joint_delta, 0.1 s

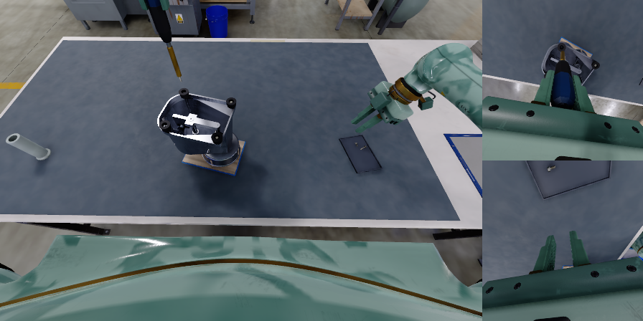R joints 58 55 -53 78 121 -104 129, 507 -361 891, -4 34 -94, -99 -14 -1, 24. L joints 115 25 -87 68 153 -136 -84, 557 175 1184, -1 0 -100, 0 -100 0, 28. Torso joints 334. Base. Head 1 62. Camera 132 2 1351, 46 1 -89, 2 -100 0

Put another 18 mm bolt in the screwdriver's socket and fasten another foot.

R498494480478393510484502 L472517511525465520491490 B500500500
